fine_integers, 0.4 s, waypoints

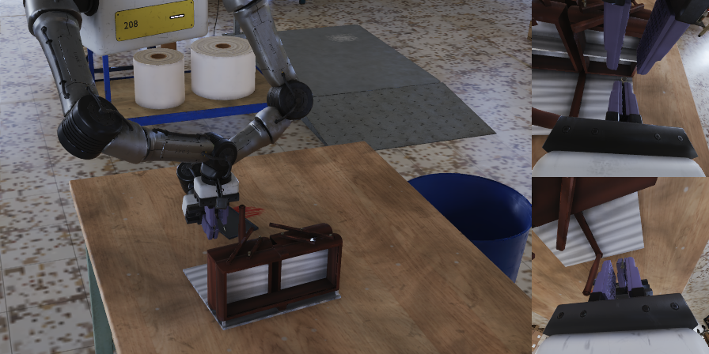R 354 -2 183, 0 0 -100, -26 -97 0, 20. L 325 4 129, 89 -23 -39, -25 -97 0, 2. Base. Camera 1778 -906 1174, -71 52 -46, 58 81 2
35441,-237,18314,-31126,4146,15,1953,32519,397,12871,24877,-3195,16492,193,0,0,0

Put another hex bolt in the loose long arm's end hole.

34909,-279,16042,-31125,4144,16,1953,32517,395,12873,24879,-3199,16492,331,8,19,4
